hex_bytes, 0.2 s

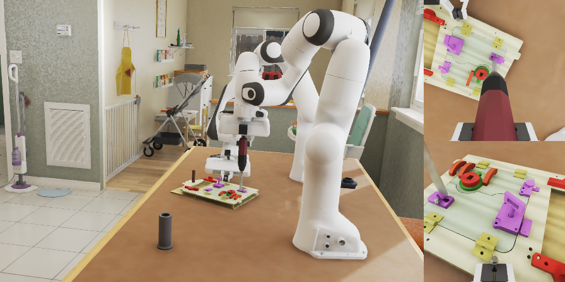R 85 551 1749, -14 50 -85, -99 0 16, 2. L 140 360 1624, 0 100 1, 99 0 -16, 34. Camera 590, 1 22 98, 100 -4 0

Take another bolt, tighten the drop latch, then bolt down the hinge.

7F67FD804800800800FFF800800800800800800FFF
